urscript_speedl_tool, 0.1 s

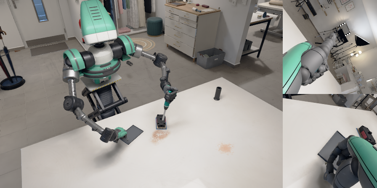R -177 954 861, 0 99 15, 47 -13 88, 0, tips 17 39 106, 19 52 108, 7 44 68, -10 41 60, -22 40 54. L 109 681 931, -56 -15 -81, -81 -8 58, 0, tips 66 -94 80, 22 -37 67, 5 -35 68, -11 -30 63, -27 -37 70. Base. Camera 1738, -2 58 82, 100 4 0

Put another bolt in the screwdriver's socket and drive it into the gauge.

speedl(in_tool([0.003, 0.005, -0.015, -0.07, -0.01, 0.91]), a=5) # right
rq_move(255) # right
set_thumb([0.000, 0.000, 0.000]) # right
set_index([0.000, 0.000, 0.000]) # right
set_middle([0.000, 0.000, 0.000]) # right
set_ring([0.000, 0.000, 0.000]) # right
set_little([0.000, 0.000, 0.000]) # right
speedl(in_tool([0.019, -0.004, -0.002, -0.02, 0.28, -0.21]), a=5) # left
rq_move(255) # left
set_thumb([0.000, 0.000, 0.000]) # left
set_index([0.000, 0.000, 0.000]) # left
set_middle([0.000, 0.000, 0.000]) # left
set_ring([0.000, 0.000, 0.000]) # left
set_little([0.000, 0.000, 0.000]) # left
set_base([0.000, 0.000, 0.00])
